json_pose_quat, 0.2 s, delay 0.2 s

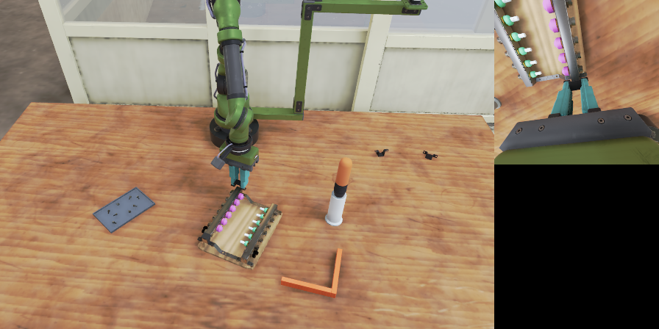R 302 40 78, 0 0 -100, -38 -92 0, 20. Camera 1109 109 884, -74 -4 -68, -6 100 0
{"arm": {"position": [0.302, 0.040, 0.078], "rotation": [0.002, 0.981, -0.195, 0.000], "gripper": 0.020}}

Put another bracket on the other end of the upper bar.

{"arm": {"position": [0.301, 0.041, 0.068], "rotation": [-0.003, 0.981, -0.195, -0.001], "gripper": 0.009}}
